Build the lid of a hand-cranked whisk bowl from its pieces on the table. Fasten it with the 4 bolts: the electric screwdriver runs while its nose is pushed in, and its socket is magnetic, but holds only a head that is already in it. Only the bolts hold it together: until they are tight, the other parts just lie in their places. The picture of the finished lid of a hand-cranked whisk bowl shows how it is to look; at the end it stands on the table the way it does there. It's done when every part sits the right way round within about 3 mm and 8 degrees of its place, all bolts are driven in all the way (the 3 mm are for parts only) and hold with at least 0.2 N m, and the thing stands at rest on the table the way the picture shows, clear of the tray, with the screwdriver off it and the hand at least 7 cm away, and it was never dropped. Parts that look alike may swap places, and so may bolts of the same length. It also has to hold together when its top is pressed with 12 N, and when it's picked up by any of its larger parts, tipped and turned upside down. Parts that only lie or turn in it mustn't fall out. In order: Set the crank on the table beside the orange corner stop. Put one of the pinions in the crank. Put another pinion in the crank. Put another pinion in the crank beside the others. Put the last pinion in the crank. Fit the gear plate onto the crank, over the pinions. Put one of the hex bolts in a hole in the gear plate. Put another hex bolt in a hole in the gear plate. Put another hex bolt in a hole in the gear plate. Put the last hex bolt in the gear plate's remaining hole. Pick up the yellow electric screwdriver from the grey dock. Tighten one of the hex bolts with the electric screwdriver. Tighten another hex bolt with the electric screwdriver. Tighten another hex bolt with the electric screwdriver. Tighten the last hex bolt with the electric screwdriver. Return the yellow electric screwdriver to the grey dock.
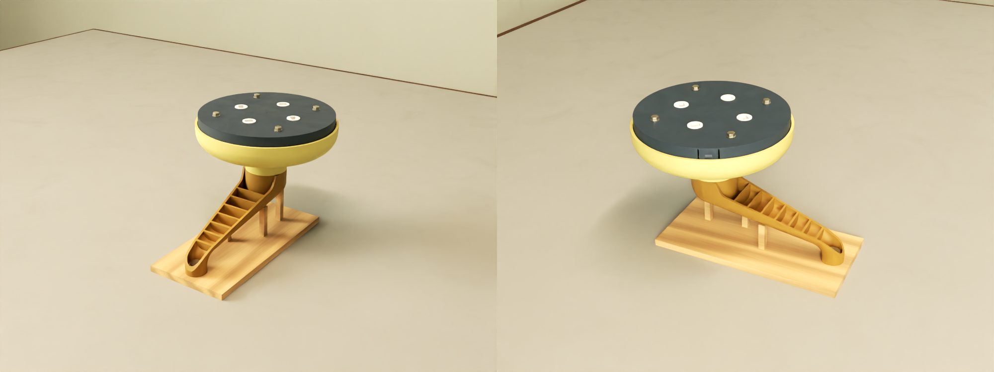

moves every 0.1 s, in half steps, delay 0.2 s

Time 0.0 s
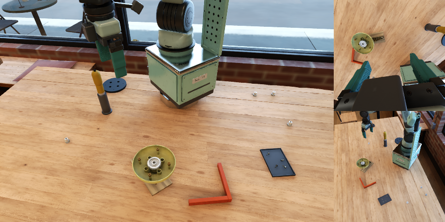C542 R462572377500600500444500583094e495480443

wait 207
R503498497
R508498488500498500500
R515500476500494500476
R522506466500490500500
R531518456500486500500
R534534448500482500500
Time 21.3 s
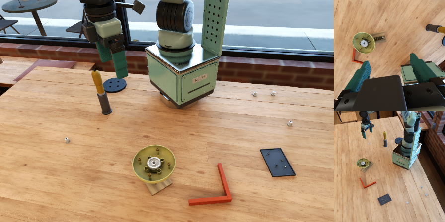C542 R463572375500600500444500583094e495480442

R537556446500478500500
R535576451500478500500
R533590457500478500500
R534598458500478500500
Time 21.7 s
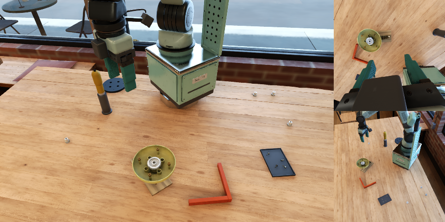C542 R470579364500600501433500574070e493483433

R532600459498478501500
R532598459497478499500
R533596461497478499500
R534594463500480500500
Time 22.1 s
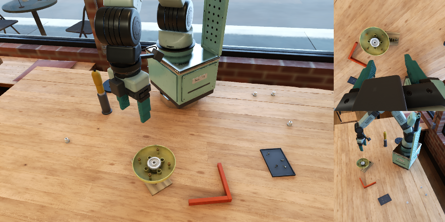C542 R476598355500600501422499563070e490491418

R531592466500482500500
R523584472498486501500
R519574478498490501500
R511556486500494500500
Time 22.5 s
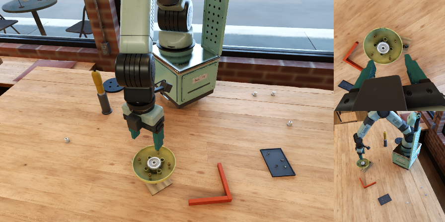C542 R483618347500600501414500551070e489502404

R506540493500496500500
R502524499
R500512500
hold
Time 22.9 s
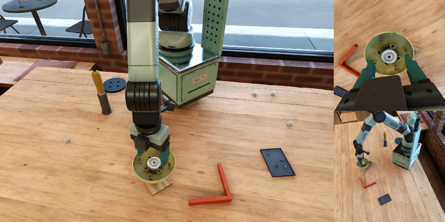C542 R486631344500600501411500546070e489510396

hold
hold
hold
hold
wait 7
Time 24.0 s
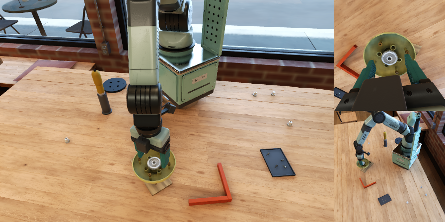C542 R486632344500600500411500546070e489510396

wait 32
R500502500500500500486
R500506500
R501510502500498500500
R501518502
R501524502
R500524500
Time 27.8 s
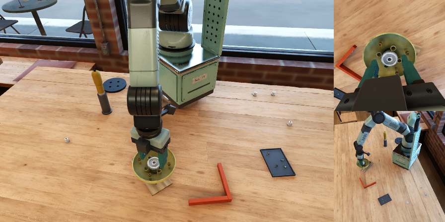C542 R486633344500600500411500545056e489511395

R500516500
R500508500
hold
hold
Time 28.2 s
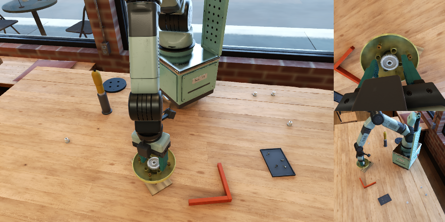C542 R486638344500600500411500545056e489514393

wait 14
R500500500500500500492
hold
hold
R500500500500500500492
hold
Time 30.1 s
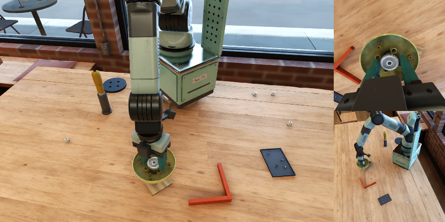C542 R486638344500600500411500545048e489514393

R500500500500500500492
hold
hold
hold
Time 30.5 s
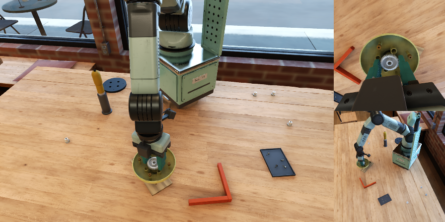C542 R486638344500600500411500545042e489514393

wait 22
R500496500
R500492500
R500484500
R500478500500502500500
R501472497500506500500
R504472498500512500500
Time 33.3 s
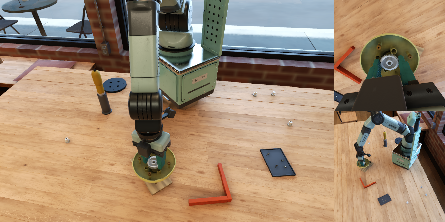C542 R486636344500600500411500545042e489513394

R507476497500518500500
R509480496500526500500
R511486495500532500500
R512492497500536500500
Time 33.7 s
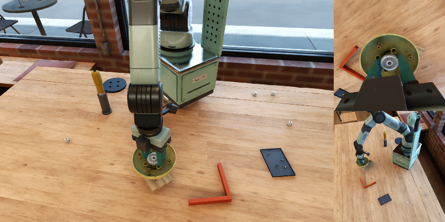C542 R487631344500600500415500552042e490510396

R512494497500538500500
R514494496500538500500
R513494494500538500500
R513494494500538500500
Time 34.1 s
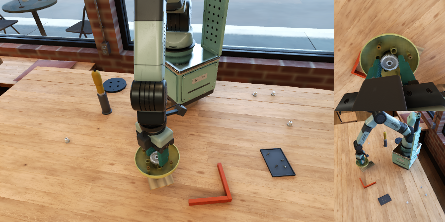C542 R489629343500600500430500572042e495509396

R513494494500540500500
R512496497501540502500
R514496496500538500500
R514498496500538500500
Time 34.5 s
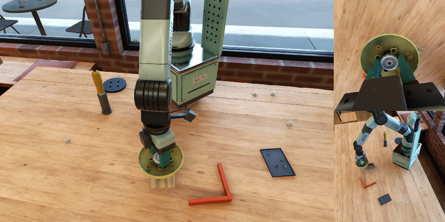C542 R492628342500600500453500588042e499508396

R513498494500538500500
R515500495500540500500
R514500496500540500500
R514500498502538499500
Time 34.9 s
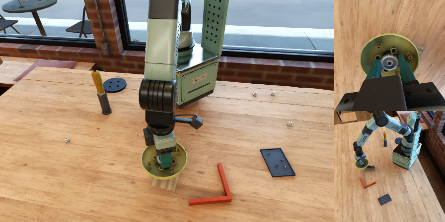C542 R495628341500600500479500598042e504509395

R514500496502538499500
R514500496500540500500
R514502496500540500500
R514502496500538500500
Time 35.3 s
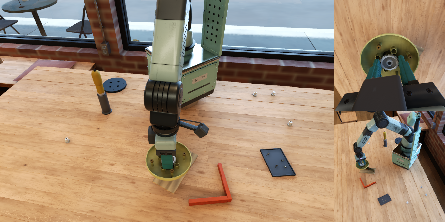C542 R497628340501600501507499600042e508509395

R514502496500538500500
R514502496500538500500
R514502496500538500500
R514502496500538500500
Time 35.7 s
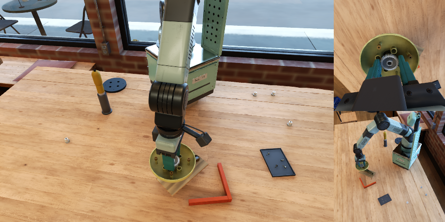C542 R500628340501600500535499594042e513510394

R514504496500540500500
R512504497500538500500
R512504497500538500500
R512502497500534500500
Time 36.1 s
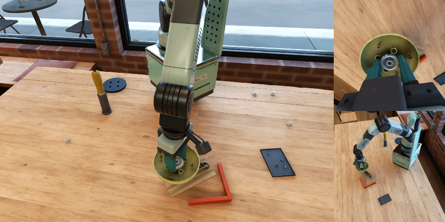C542 R503629339501600500560500580042e517512394

R512502497500530500500
R510502498500524500500
R506502499500516500500
R502500499500510500500
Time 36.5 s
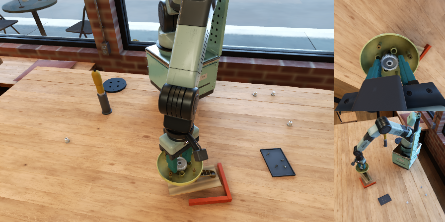C542 R506630338501600500578500563042e521513393

hold
hold
hold
hold
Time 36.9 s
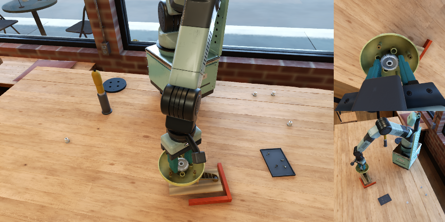C542 R506630338500600500583500556042e523514393

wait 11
R502502499
R502506499
R501514497
R502522495
R503528492500498500500
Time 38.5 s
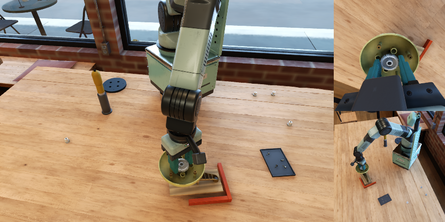C542 R507631338500600500583500556042e523514393

R504526494
R504518494
R507508492
R508504494
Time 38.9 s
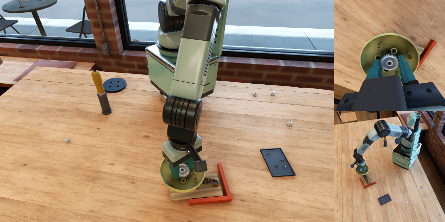C542 R507637336500600500582500557042e523518390

R508502494
R505502496
hold
R504502498
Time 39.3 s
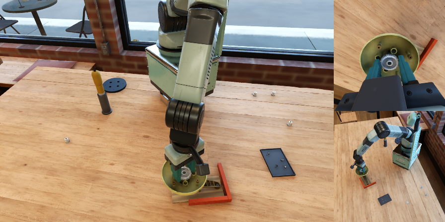C542 R508638335500600500582499557042e524520389

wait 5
R504502498500500500514
hold
hold
hold
hold
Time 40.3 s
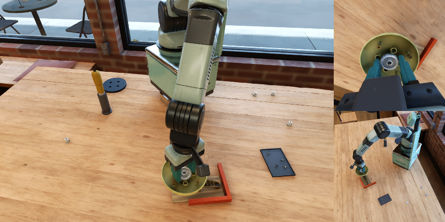C542 R509638335501600501582499557050e524520389

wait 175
R500496500
R500490500
R500480500
R503474501500498500500
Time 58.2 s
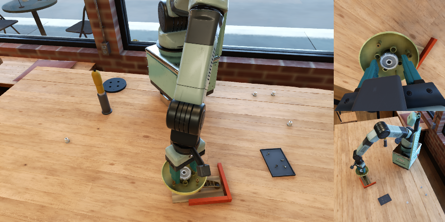C542 R509638335500600501582499557056e524520389

R508466507500494500500
R515460519500490500492
R526456534500484500500
R539460544500476500500
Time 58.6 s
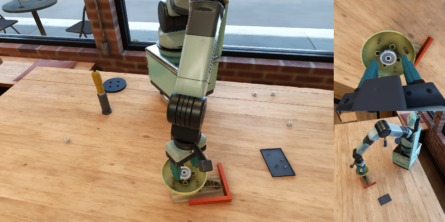C542 R510633335500600500581499558056e524517391

R552466553500470500492
R565472556500464500500
R576482556500462500492
R583492548502462499500
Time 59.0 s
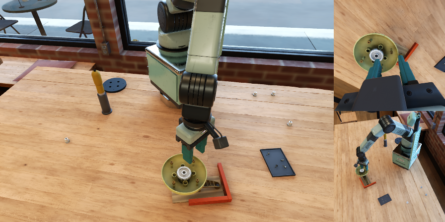C542 R517624344501600500571500570040e527507400

R592504540502460499492
R596512534500460500500
R597518531500460500500
R599522530500460500500
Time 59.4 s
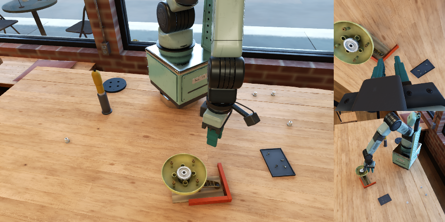C542 R534622354501600500549499587024e533502407

R600522532500462500500
R597522535500462500500
R599520539500460500500
R595522541500460500500
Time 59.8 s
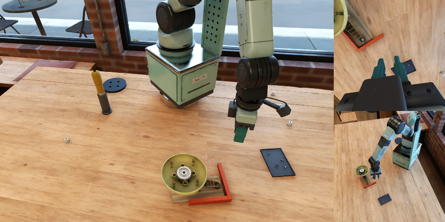C542 R551626359500600500526500596024e542504410

R597520544500462500500
R596522547500462500500
R595522550500462500500
R588520550500462500500
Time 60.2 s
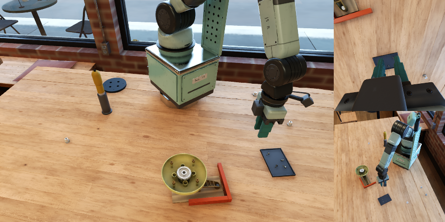C542 R574631368500600500495500600024e552508413

R561514538502474499500
R537510525501484497500
R539512529499482498500
R536510526500484500500
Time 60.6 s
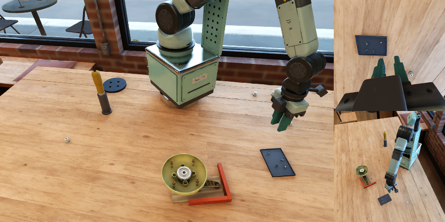C542 R591635378499600501470499596024e560512417

R537510529500482500500
R504502505500498500500
hold
hold
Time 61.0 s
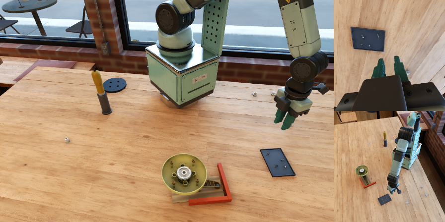C542 R595636380500600500465500594024e562513418

hold
R504500505
R500500500500500500500
hold
R500500500
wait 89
R502502504500498500500
R506508513503490503500
R510518526505480506500e504512489
R500500500500500500500e500500500
hold
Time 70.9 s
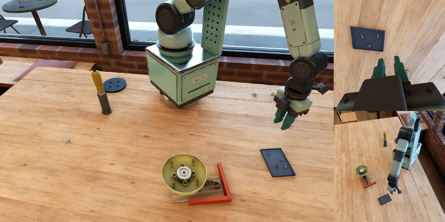C542 R595636381500600501462499593024e562513418

hold
hold
hold
hold
